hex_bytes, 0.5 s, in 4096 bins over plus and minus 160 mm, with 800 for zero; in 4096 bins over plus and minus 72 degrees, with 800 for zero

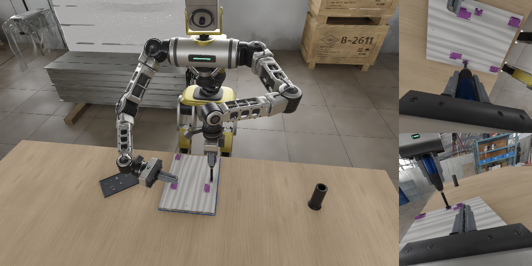R -119 755 644, 95 12 -30, -30 0 -95, 2. L 26 690 686, 0 100 0, 12 0 99, 31. Base. Camera 1590, -2 63 77, 100 3 0

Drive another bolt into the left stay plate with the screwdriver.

800800800800800800F448077FF754800800800FF3800800800
